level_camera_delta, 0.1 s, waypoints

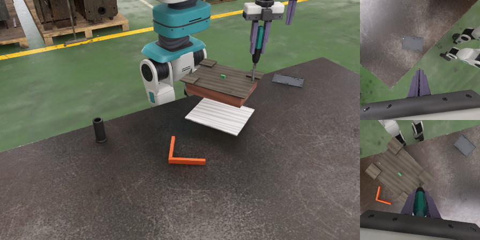R 284 484 1094, 0 100 -1, 99 0 10, 27. L 539 540 1556, 0 100 1, -99 0 16, 2. Base. Camera 802, 0 59 81, 100 0 0

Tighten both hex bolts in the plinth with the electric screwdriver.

R500502499500539500490 L500501501500500500498 B500500500
